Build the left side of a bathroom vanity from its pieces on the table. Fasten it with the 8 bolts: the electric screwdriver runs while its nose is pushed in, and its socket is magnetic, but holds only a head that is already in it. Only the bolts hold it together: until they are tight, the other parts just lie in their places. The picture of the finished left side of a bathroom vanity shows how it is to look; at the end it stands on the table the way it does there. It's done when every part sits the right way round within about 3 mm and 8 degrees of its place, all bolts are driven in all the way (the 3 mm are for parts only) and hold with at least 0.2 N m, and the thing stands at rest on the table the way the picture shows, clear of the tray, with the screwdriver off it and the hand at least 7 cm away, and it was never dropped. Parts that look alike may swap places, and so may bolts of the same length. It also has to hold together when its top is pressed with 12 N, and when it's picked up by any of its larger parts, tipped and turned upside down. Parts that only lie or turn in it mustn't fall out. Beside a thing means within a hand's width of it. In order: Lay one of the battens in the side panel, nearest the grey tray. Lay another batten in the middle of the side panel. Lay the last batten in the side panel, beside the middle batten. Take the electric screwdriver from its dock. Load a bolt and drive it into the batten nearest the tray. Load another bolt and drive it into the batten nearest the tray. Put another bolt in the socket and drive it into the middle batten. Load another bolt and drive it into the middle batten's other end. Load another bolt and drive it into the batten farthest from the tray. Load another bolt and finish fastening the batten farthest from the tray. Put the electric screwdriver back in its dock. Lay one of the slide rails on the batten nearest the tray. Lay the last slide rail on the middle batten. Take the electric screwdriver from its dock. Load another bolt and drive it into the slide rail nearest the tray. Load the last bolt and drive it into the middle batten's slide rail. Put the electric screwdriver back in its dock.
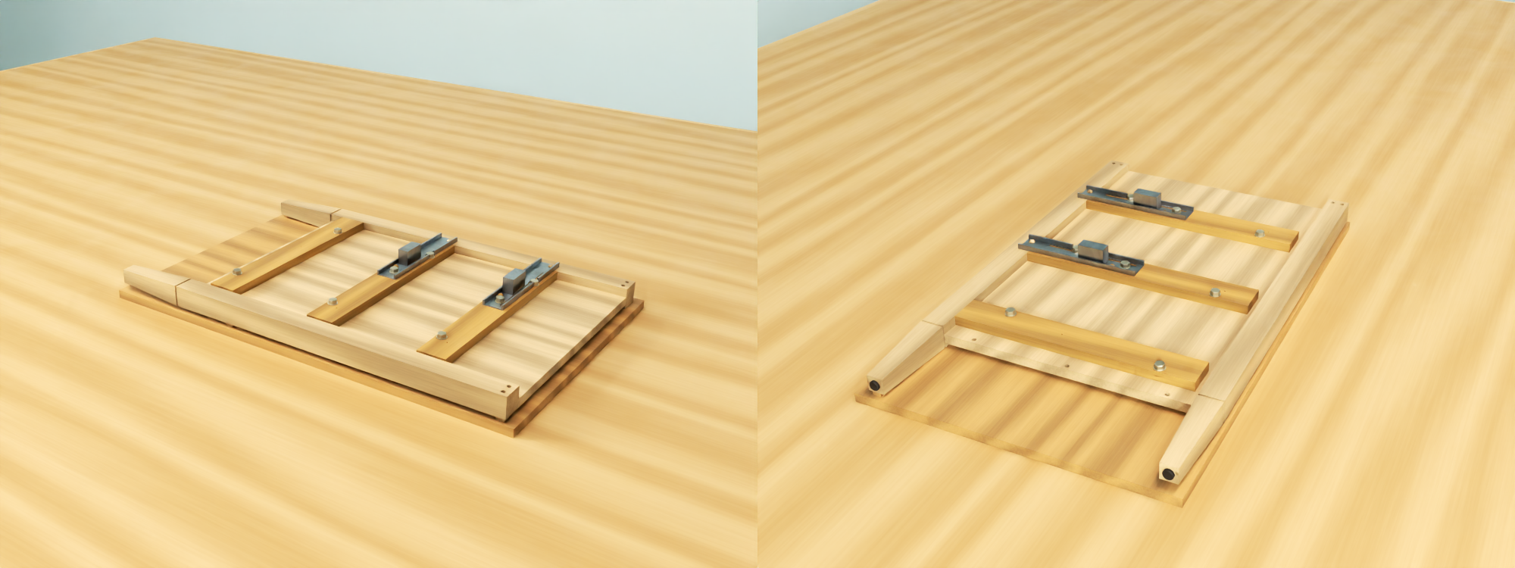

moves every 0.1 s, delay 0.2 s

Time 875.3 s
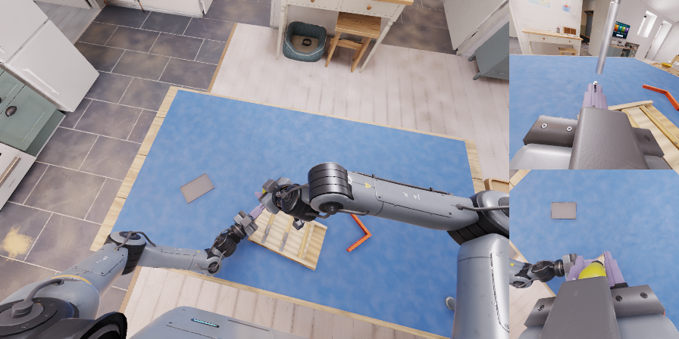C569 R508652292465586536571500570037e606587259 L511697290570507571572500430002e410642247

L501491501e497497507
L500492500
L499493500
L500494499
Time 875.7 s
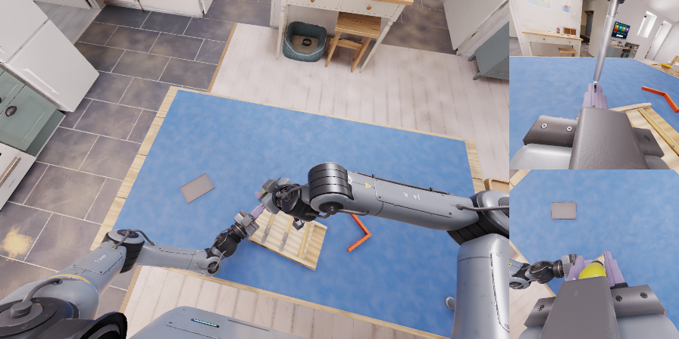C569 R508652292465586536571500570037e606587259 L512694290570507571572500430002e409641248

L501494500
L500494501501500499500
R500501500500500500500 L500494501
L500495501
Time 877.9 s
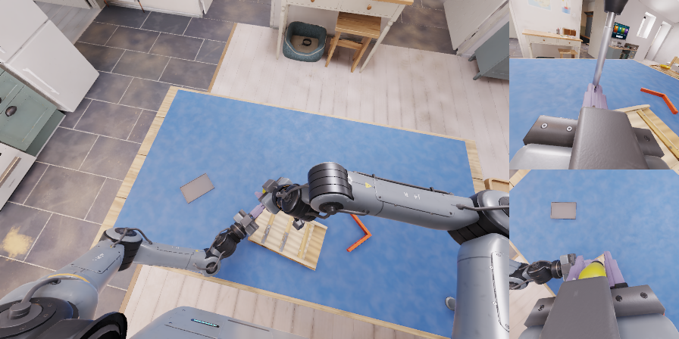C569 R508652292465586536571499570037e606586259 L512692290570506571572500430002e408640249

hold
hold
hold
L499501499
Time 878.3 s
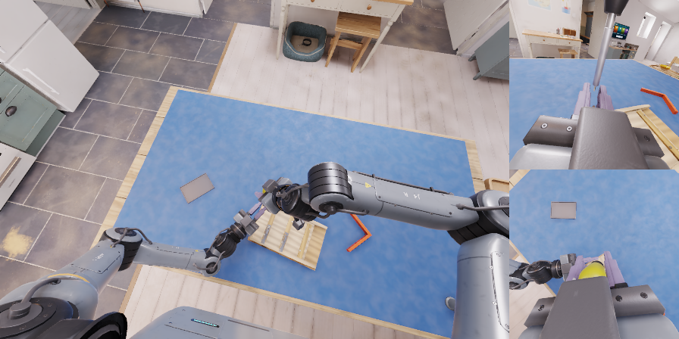C569 R508652292465587536571500570037e606586259 L512692290570506571572500430014e408640249

L495501495
L488501488
L481502480
R501501498 L479504475499500501503e485497492
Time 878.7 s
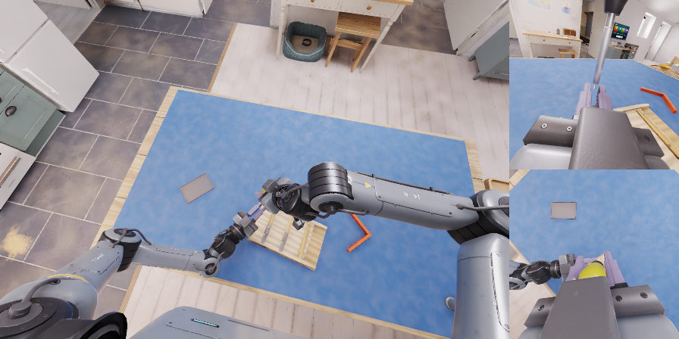C569 R508652292465586536571500570037e606586259 L510692288570506571572500430014e407640248

R505504494 L485507472495500505500
R510508489 L497511471490500509496
R516514482 L512517469485500515500
R521521476e523510474 L522522468481500519491
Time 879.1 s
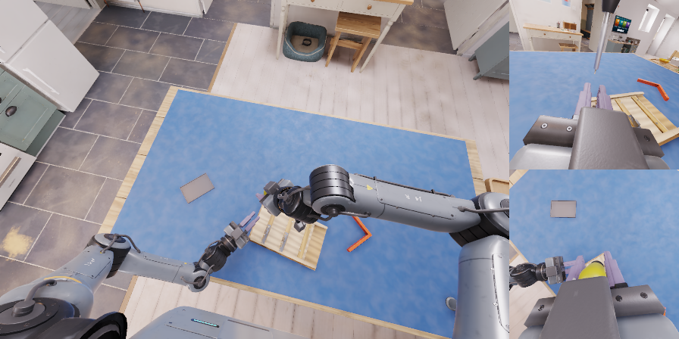C569 R509653291465586536571500570037e607587258 L503694277569514571571500430017e401639245

R525524473 L527524468478500521500
R526525472 L526524468478500522494e524509499
R526525472 L525523467478501521500
R526524472500500501500 L522520470480500519500
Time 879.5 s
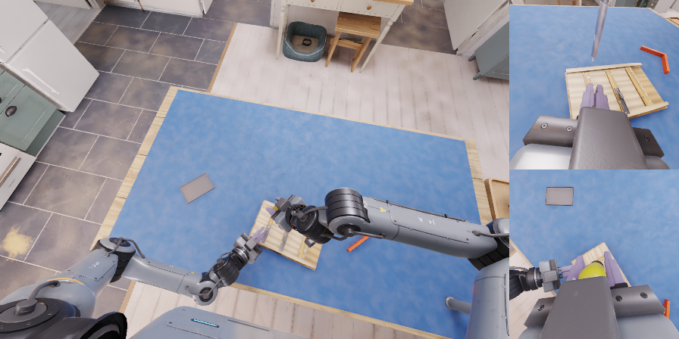C569 R519663280465586536571500570037e616592247 L512704263559553561572500430000e404641242

R525525473 L515514477486500515500
R523525475 L509509485491500510500
R515524483 L502504494
R509521491e504503486
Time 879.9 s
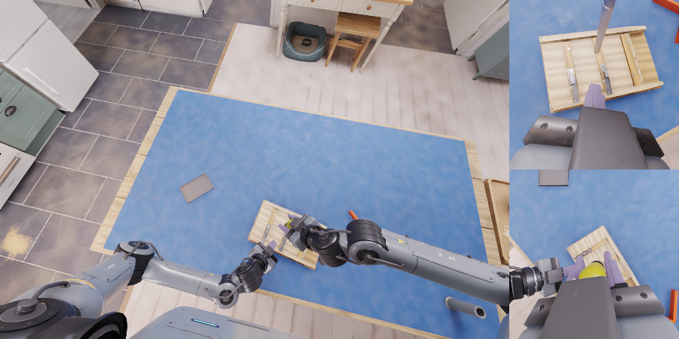C569 R530675268464586536571500570037e627596227 L521712251542579544571500430000e415645240

R503514496 L499500501499500500500
R502508499
hold
R500500500
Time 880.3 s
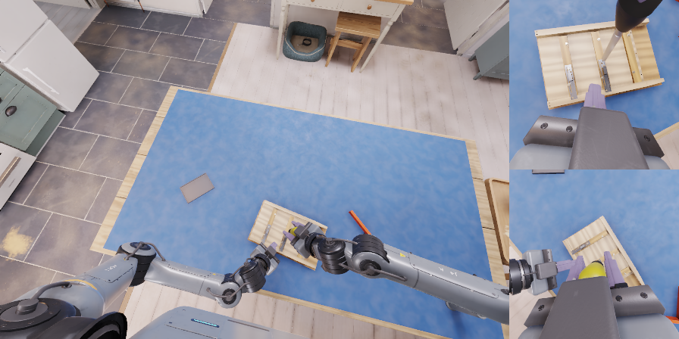C569 R533682264464586536571500570037e630597218 L521712251540582541572500430000e417646239

hold
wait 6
R500500500
R500503500
R501505500
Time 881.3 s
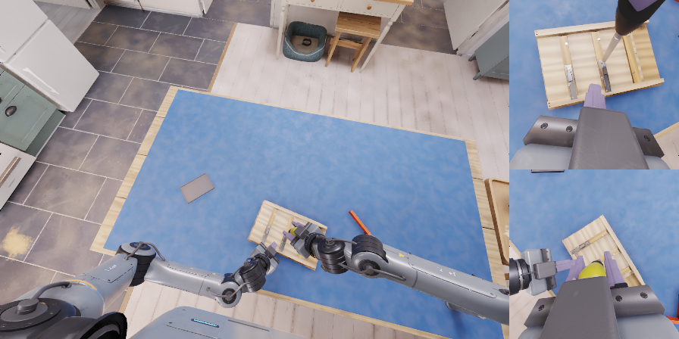C569 R533683264464586536571500570037e630597218 L521712251541582541571500430000e417646239

R501504499
R501504499
R500503500
R500502501
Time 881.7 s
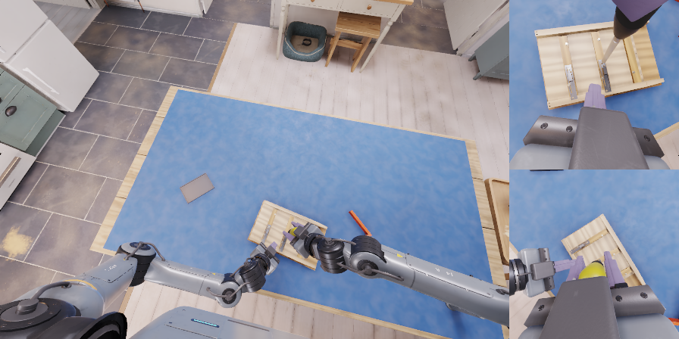C569 R533685264464586536571500570037e630598218 L521712251541582541571500430000e417646239

R499501502
R498500502
R499499499
R501499497
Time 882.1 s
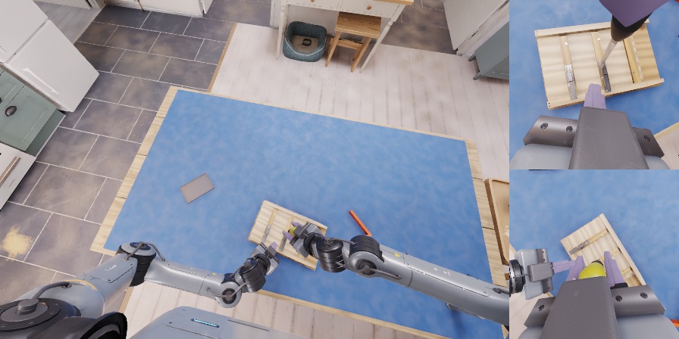C569 R533686264464586536571500570037e629599218 L521712250541582541571500430000e417646239

R502500499
R501500503
R499499502
R498499499
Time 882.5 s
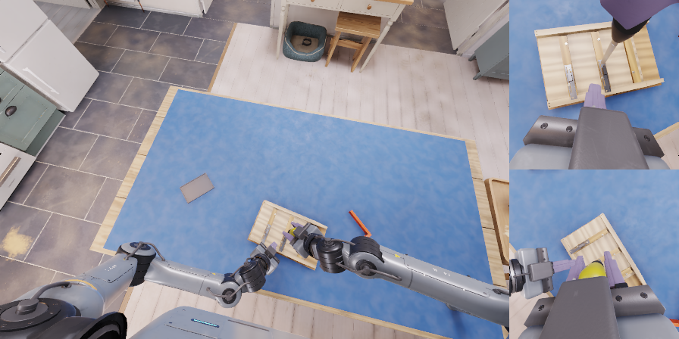C569 R533686264464586536571500570037e629599218 L521712250541582541571500430000e417646239

R499501498
hold
R501500500
R501500501
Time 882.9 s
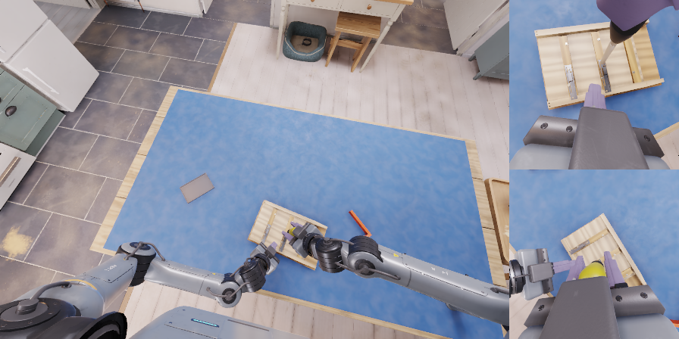C569 R533687264464586536571500570037e629600218 L521712250541582541571500430000e417646239

hold
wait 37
L501501500
R501500499 L501505500
L500511500
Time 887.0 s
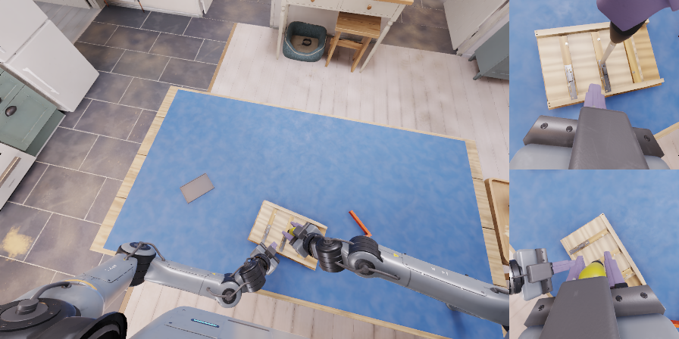C569 R533687264464586536571500570037e629600218 L521712251541582541571500430000e417646239

R501501500 L499518500
R500501500 L498521500
R500502500 L499518500e503500499
R500502499 L500513500
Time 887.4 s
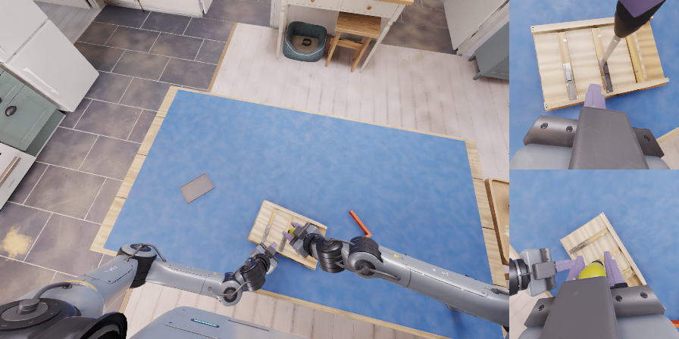C569 R533687264464586536571500570037e629600218 L521717251540582541571500430000e417646238

R501503500 L500507501
L500504499
R500503499
L500501500
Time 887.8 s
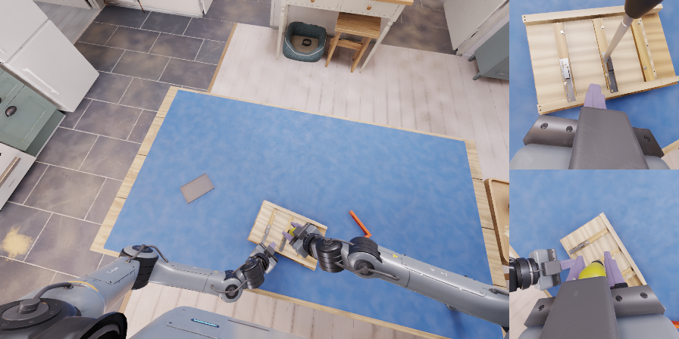C569 R533688264464586536571501570037e629600218 L521724251541581541571500430000e419647237

hold
hold
hold
hold
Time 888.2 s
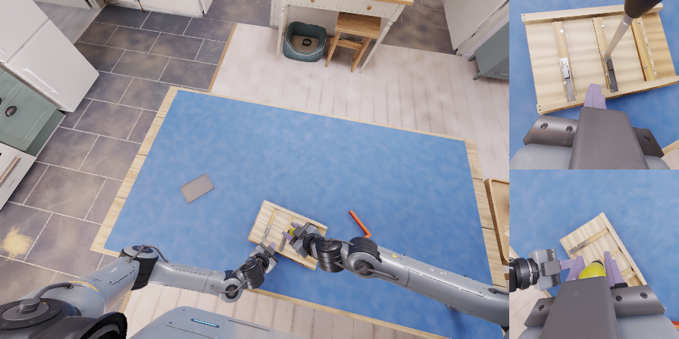C569 R533689264464586536571500570037e629600218 L521724251541581541571500430000e419647237

hold
hold
R500503499
hold
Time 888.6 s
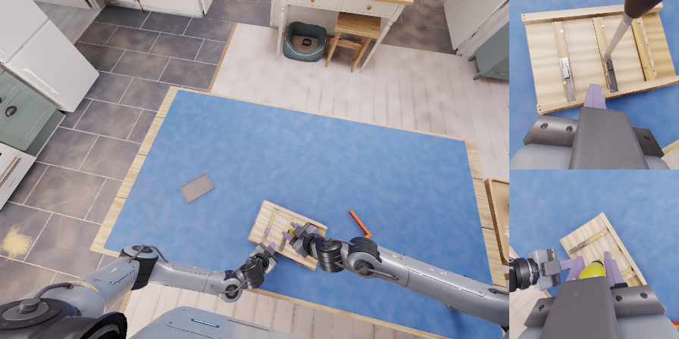C569 R533689264464586536571500570037e629600218 L521724251541581541571500430000e419647237

hold
hold
hold
hold
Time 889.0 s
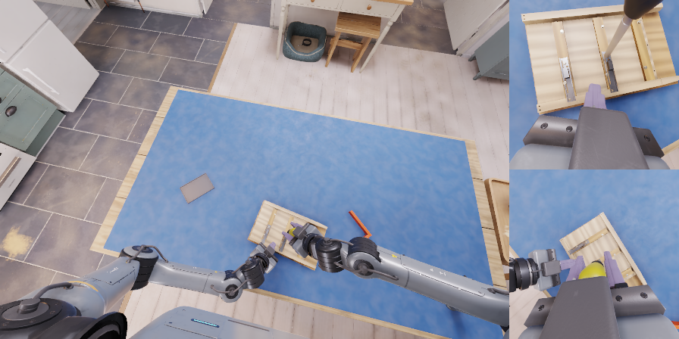C569 R533689264464586536571500570037e629600218 L521724251541581541571500430000e419647237

hold
hold
hold
hold
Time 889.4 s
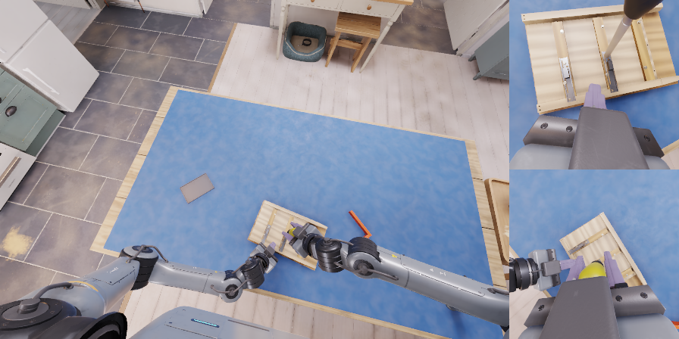C569 R533689264464586536571500570037e629600218 L521724251541581541571500430000e419647237

hold
R501503500
hold
hold
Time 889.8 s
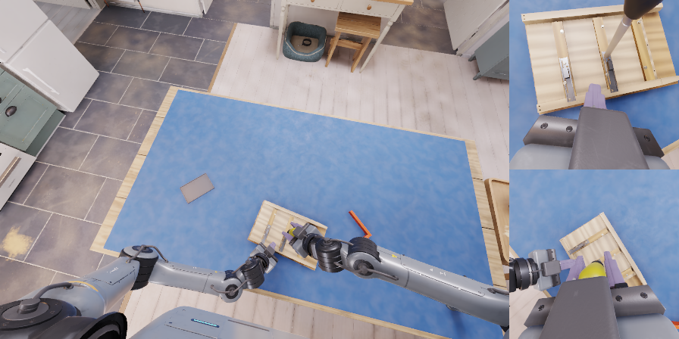C569 R533689264464586536571500570037e629600218 L521724251541581541571500430000e419647237

hold
hold
hold
hold
